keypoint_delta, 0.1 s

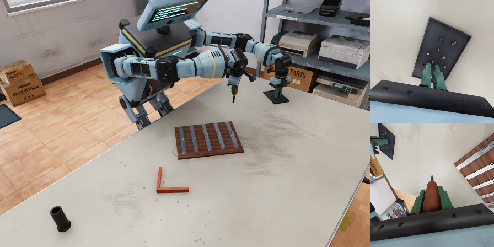R 215 648 1187, 6 89 44, -43 42 -80, 31. L 509 826 1385, 0 100 0, 93 0 36, 8. Base. Camera 851, -3 59 81, 100 5 0

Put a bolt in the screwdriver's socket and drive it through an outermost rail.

R500499499487513476513487526 L499506501505500501496500498
